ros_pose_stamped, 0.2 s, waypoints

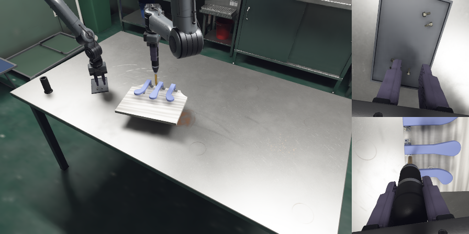R 227 -66 276, 0 1 -100, -97 -26 0, 36. L 202 282 40, 5 4 -100, 64 -77 0, 28. Base. Camera -762 -586 900, 68 28 -68, 39 -92 1
right_pose: {position: {x: 0.2266, y: -0.0657, z: 0.2765}, orientation: {x: -0.793, y: 0.609, z: 0.005, w: 0.005}}
right_gripper: {position: 0.0360}
left_pose: {position: {x: 0.2018, y: 0.2816, z: 0.0398}, orientation: {x: -0.940, y: -0.340, z: -0.030, w: 0.012}}
left_gripper: {position: 0.0276}
base: {forward: 0.0000, left: 0.0000, turn_left: 0.000}

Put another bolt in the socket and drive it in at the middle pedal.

right_pose: {position: {x: 0.2269, y: -0.0659, z: 0.2784}, orientation: {x: -0.798, y: 0.603, z: 0.006, w: 0.003}}
right_gripper: {position: 0.0000}
left_pose: {position: {x: 0.2022, y: 0.2814, z: 0.0400}, orientation: {x: -0.940, y: -0.340, z: -0.030, w: 0.012}}
base: {forward: 0.0002, left: -0.0004, turn_left: 0.000}
